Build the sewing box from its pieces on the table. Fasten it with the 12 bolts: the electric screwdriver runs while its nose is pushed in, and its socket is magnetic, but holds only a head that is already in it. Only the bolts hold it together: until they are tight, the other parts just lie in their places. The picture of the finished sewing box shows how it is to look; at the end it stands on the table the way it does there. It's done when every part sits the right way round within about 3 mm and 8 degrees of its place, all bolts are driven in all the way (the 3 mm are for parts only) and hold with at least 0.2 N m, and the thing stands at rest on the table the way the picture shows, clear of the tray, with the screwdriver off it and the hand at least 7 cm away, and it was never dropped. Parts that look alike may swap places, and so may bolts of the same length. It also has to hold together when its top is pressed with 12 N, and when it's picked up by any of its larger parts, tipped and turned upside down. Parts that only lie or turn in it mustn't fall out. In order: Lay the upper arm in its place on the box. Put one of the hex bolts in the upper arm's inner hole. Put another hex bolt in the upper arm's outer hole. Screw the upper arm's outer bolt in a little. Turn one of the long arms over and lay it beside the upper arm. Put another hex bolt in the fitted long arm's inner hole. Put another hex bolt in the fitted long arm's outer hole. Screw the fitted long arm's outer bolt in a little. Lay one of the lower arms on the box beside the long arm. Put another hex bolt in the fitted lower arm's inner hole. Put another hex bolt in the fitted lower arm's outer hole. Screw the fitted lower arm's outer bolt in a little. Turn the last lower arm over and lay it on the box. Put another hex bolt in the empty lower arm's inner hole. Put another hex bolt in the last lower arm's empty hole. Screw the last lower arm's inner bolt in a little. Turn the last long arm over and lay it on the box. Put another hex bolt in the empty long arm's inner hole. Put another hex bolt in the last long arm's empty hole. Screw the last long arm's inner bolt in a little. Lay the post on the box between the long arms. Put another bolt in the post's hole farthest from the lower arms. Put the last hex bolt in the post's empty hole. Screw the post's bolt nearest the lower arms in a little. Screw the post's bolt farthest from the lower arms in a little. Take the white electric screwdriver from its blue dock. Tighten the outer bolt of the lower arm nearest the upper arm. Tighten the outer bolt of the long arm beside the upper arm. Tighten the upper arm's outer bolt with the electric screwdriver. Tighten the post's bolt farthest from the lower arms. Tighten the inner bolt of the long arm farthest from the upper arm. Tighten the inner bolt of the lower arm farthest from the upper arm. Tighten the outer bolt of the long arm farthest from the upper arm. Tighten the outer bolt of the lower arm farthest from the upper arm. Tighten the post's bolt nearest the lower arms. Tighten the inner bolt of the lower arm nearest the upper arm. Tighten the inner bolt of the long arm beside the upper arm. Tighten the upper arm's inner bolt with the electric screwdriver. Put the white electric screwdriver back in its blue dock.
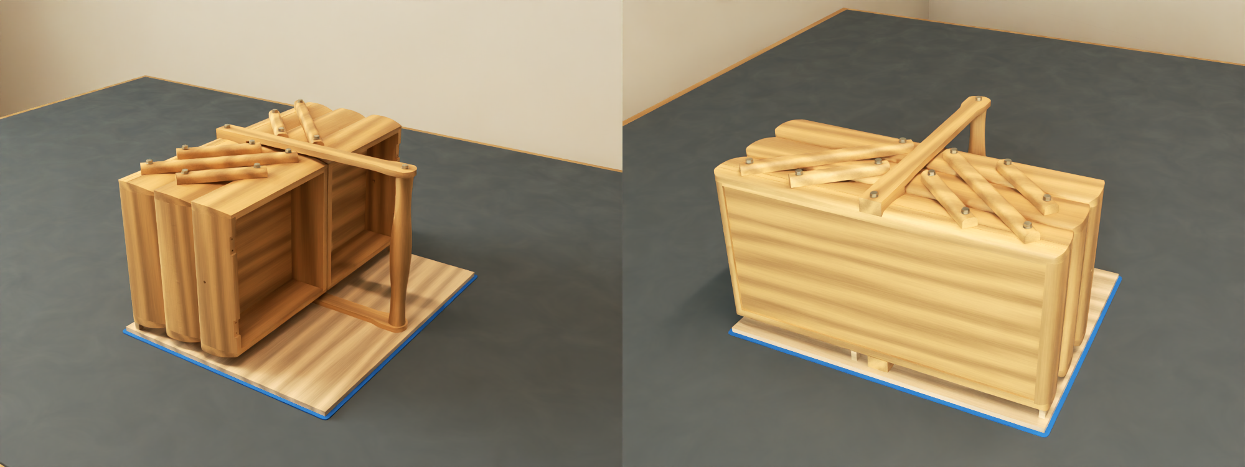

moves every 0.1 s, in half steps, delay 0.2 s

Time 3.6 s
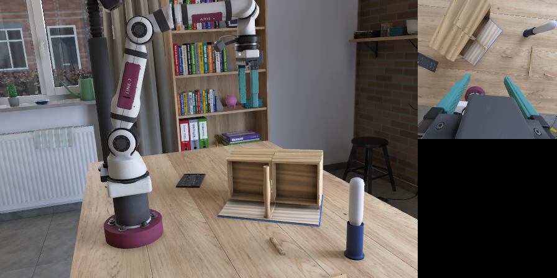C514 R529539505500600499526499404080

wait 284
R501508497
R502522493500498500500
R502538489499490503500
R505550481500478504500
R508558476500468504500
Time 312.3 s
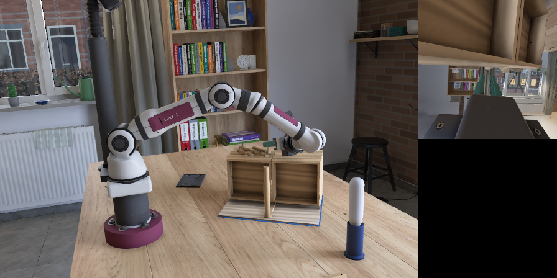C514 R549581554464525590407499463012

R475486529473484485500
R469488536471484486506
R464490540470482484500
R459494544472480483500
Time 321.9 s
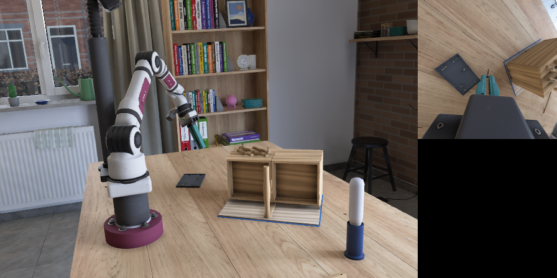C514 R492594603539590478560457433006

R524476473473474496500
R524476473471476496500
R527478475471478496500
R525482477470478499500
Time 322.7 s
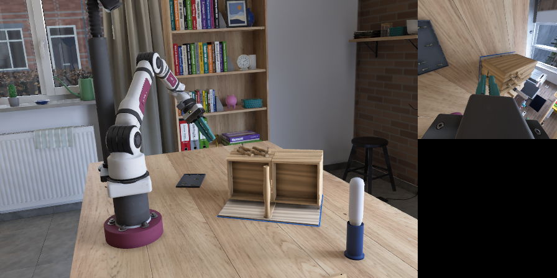C514 R503585593552575460575437480006

R527482475467484502500
R528484472465484503500
R528486472465486505500
R527486475465488505500
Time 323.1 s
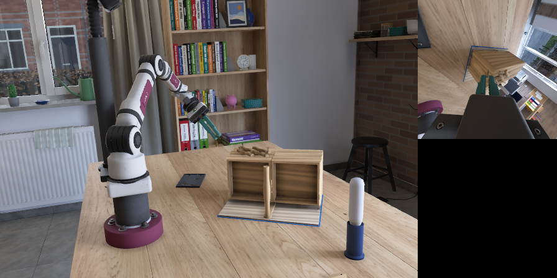C514 R508581587556566450578437505006

R527486475466490507500
R527486475465490509500
R525488477465492509500
R525490477463494510500
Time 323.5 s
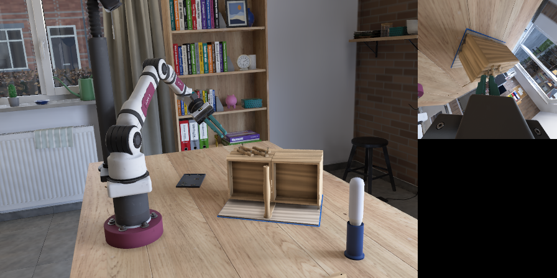C514 R514578581558555440580446527006

R527492475464496512500
R528492474466498513500
R528494474467498515500
R530496471466500518500
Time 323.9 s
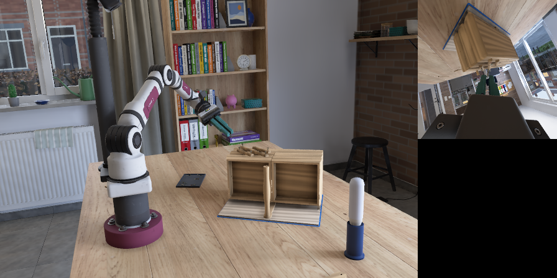C514 R519576577556544430582460541006

R530498471466502518500
R530500471469504519500
R527502475473504519500
R524504480479504517500
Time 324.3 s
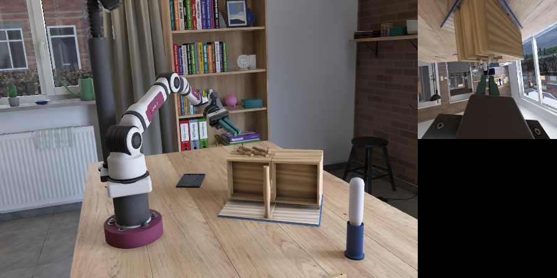C514 R525575571551533420586481547006

R518508485484504513500
R511512489488502509500
R506510493
hold
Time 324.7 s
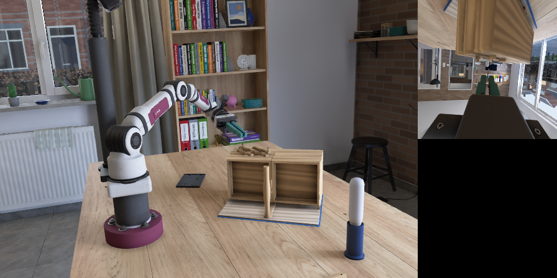C514 R530576566544525414589501545006

R500502500
hold
hold
hold
hold
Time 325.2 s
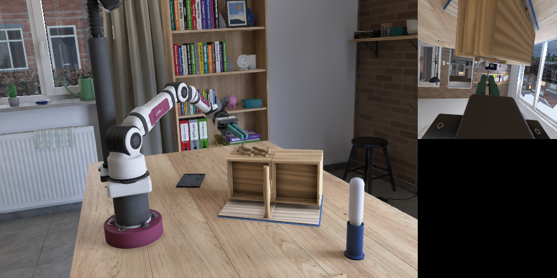C514 R530577565544524413589503546006

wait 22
R504500500
R523502504
R543504505
R545504504
R535506501500498500500
R522508500
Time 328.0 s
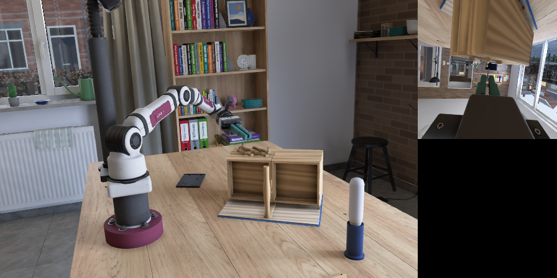C514 R535578566543525413589503545006

R511512502
R505510502
R503508501
hold
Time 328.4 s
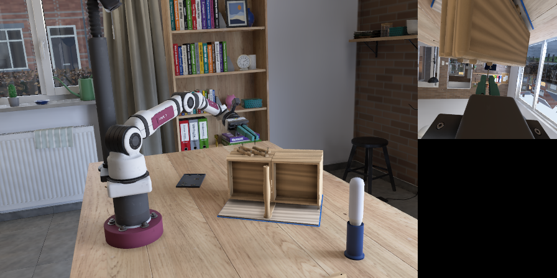C514 R540579566543525413589503545006

R500504500
R500504500
R500504500
R500504500
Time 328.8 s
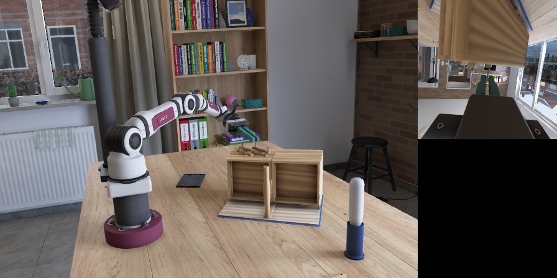C514 R540581566544525413589503546006

R500506500
hold
hold
hold
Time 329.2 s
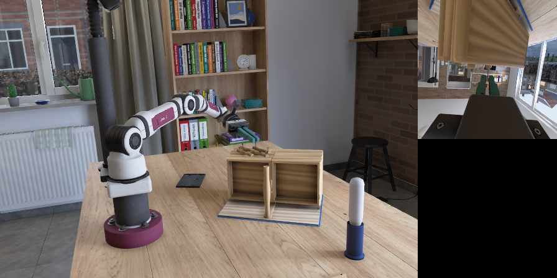C514 R540581566544524413589503546006

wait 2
R498506501
R498504501
R498502501
R496502501
hold
R497500499
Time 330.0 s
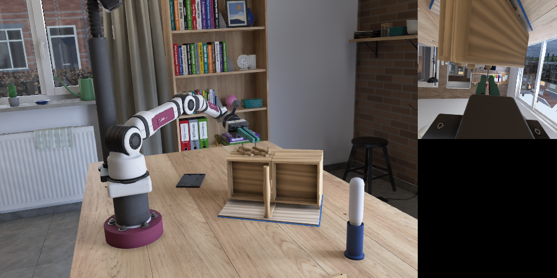C514 R540581566544524413589503546006

hold
hold
R502500499
hold
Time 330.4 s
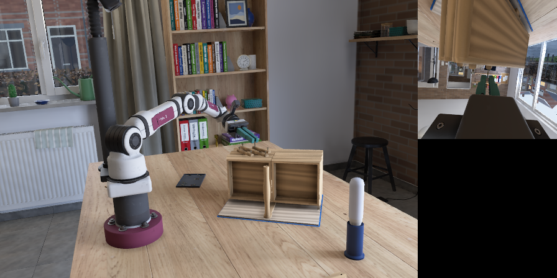C514 R540581566544525413589503546006

R503498501
hold
R501500504
hold
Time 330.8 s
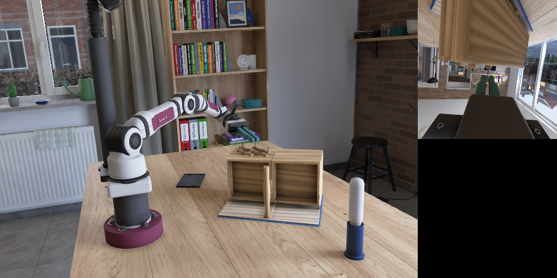C514 R540581566544525413589503546006

R499500503
R498500501
R498502501
R499504498
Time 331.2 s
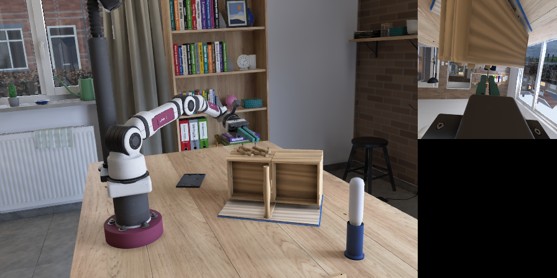C514 R540581566544525413589503546006

hold
R499506498
hold
hold
hold
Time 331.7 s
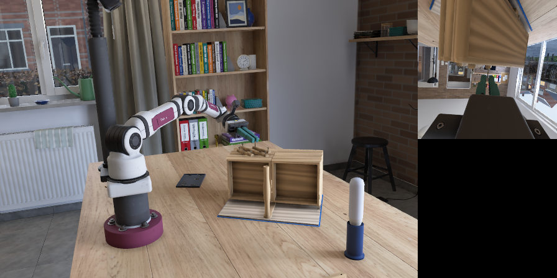C514 R540581566544524413589503546006

hold
R499504498
R500502500
R501500497
hold
R501502497
R503502501
hold
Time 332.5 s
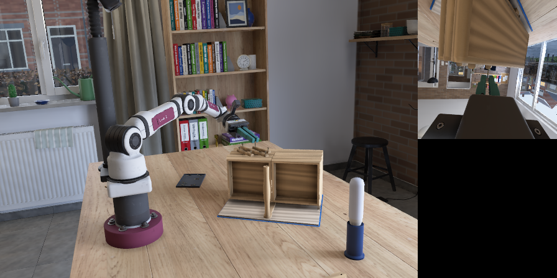C514 R540581566544525413589503546006

R501500504
R500500504
R498500505
R496500501
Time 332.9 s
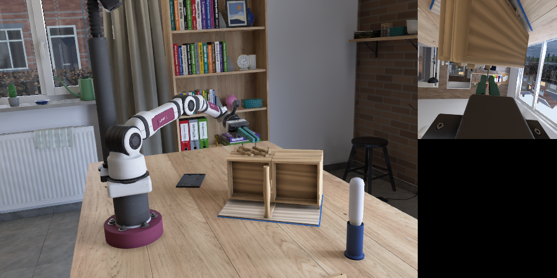C514 R540581566543524413589503545006

R495500498
R496500495
R500500496
R502500495
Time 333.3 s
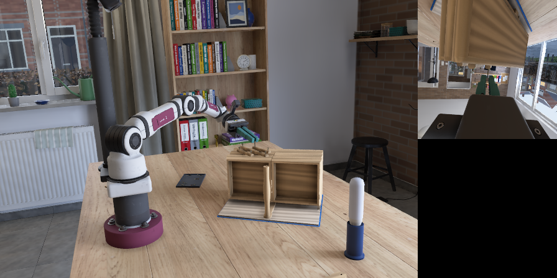C514 R540581567544524413589503546006

R503500497
R504502499
R501504502
hold
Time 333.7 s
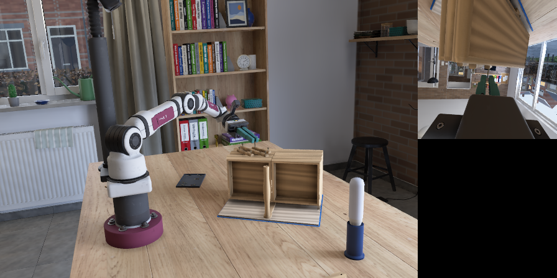C514 R540581566544525413589503546006

R499504503
hold
hold
hold
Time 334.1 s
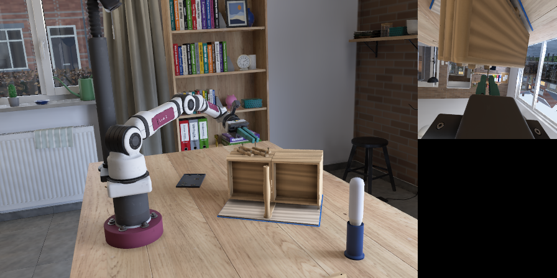C514 R540581566544524413589503546006

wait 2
R498500501
R499500503
R502500506
R501500504
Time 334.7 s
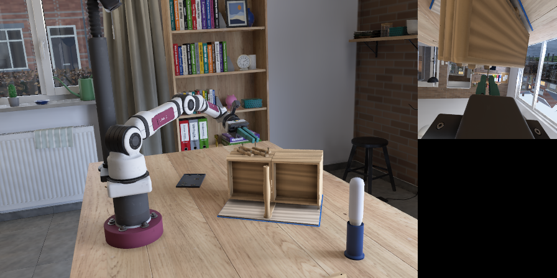C514 R540581566544524413589503546006

R498500501
R496500500
R494500496
R498500494
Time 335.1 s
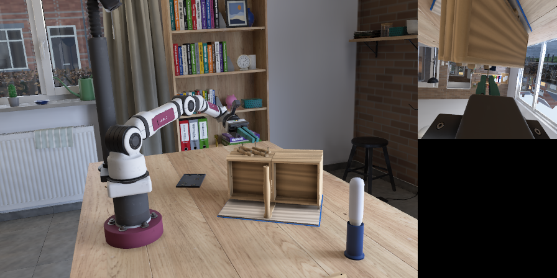C514 R540581566544525413589503546006

R502500495
R505502496
R506502498
R505502502
